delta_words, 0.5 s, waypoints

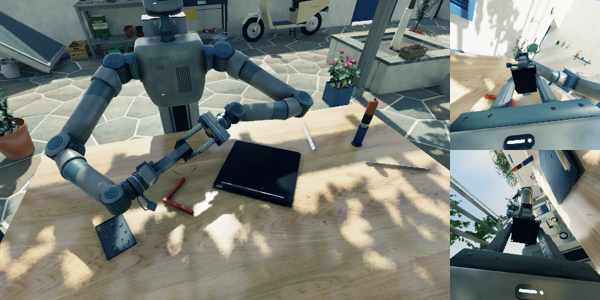R -161 544 642, 69 -10 72, -36 81 46, 70. L -153 542 651, -69 11 -72, -63 -57 52, 55. Base. Camera 743, -2 64 76, 100 3 0

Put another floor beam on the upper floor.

R left 4 down 1 near 5 tipaway 0 open 25 L right 0 tipaway 0 close 10
